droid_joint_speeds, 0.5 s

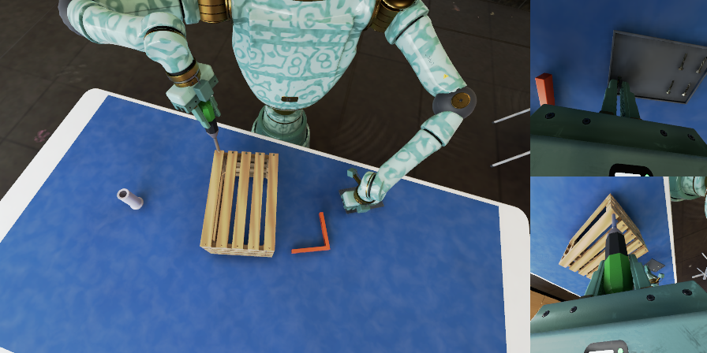R joints 108 69 -83 132 135 -100 36, 371 -225 369, 15 26 -95, -86 50 0, 34. L joints 80 37 -113 81 -118 66 -139, 486 244 20, 0 0 -100, -16 99 0, 7. Torso joints 357. Base. Camera 766 -79 910, -40 0 -92, -4 100 2

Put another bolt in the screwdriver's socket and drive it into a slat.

[-0.05, 0.00, -0.01, 0.01, -0.07, 0.04, -0.02, 0.78, -0.03, -0.03, 0.00, -0.05, 0.01, -0.02, -0.01, 1.00, 0.000, 0.000, 0.000, 0.000]
